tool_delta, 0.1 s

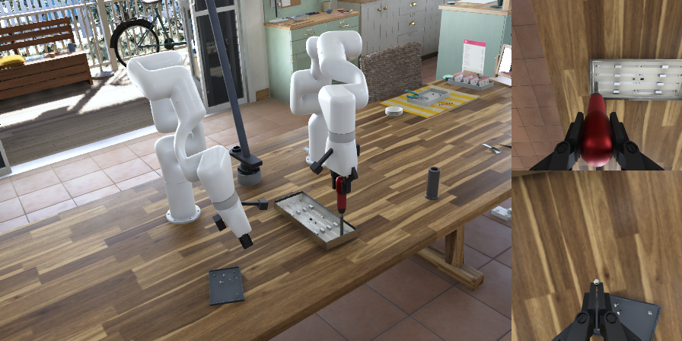R -102 826 1156, 27 96 7, 35 -2 -94, 2. L 200 710 1247, -1 100 -1, -50 1 86, 35. Camera 920, -4 46 89, 100 8 0

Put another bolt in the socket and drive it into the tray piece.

R538474523500525503499 L500498501499500500465
